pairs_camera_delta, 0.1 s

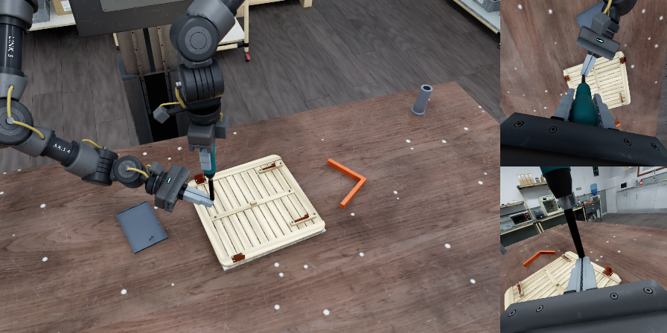R -103 86 1070, 94 34 -4, -28 71 -65, 1. L -93 -19 950, -1 67 74, 13 -74 67, 34. Base. Camera 1007, 1 -67 -74

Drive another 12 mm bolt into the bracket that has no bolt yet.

R: position x=+0 y=+0 z=+0 grip=+8 | L: position x=+0 y=-1 z=-1 rotation rx=+0.0 ry=+0.0 rz=+0.1 grip=-34 | base forward=+0 left=+0 turn_left=+0.0
